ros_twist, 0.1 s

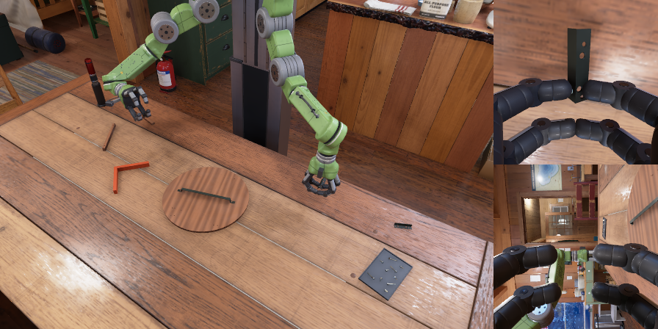R 420 -171 984, 25 97 -2, 0 -2 -100, 26, tips 18 -21 131, 18 21 130, -18 21 130, -18 -21 131. L 284 490 823, 1 -1 -100, -15 99 -1, 7, tips 18 12 131, 18 -11 131, -18 -6 130, -18 6 130. Base. Camera 1108 758 1710, -61 -42 -68, -56 83 0

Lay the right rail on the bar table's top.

right_twist: {linear: {x: 0.000, y: 0.000, z: 0.000}, angular: {x: 0.00, y: 0.00, z: 0.00}}
right_gripper: {position: 0.026}
right_thumb: {thumb_x: 0.000, thumb_y: 0.000, thumb_z: 0.000}
right_index: {index_x: 0.000, index_y: 0.000, index_z: 0.000}
right_middle: {middle_x: 0.000, middle_y: 0.000, middle_z: 0.000}
right_ring: {ring_x: 0.000, ring_y: 0.000, ring_z: 0.000}
left_twist: {linear: {x: 0.000, y: 0.000, z: 0.000}, angular: {x: 0.00, y: 0.00, z: 0.00}}
left_gripper: {position: 0.000}
left_thumb: {thumb_x: 0.000, thumb_y: 0.000, thumb_z: 0.000}
left_index: {index_x: 0.000, index_y: 0.010, index_z: -0.009}
left_middle: {middle_x: 0.000, middle_y: 0.000, middle_z: 0.000}
left_ring: {ring_x: 0.000, ring_y: 0.000, ring_z: 0.000}
cmd_vel: {linear: {x: 0.000, y: 0.000}, angular: {z: 0.00}}
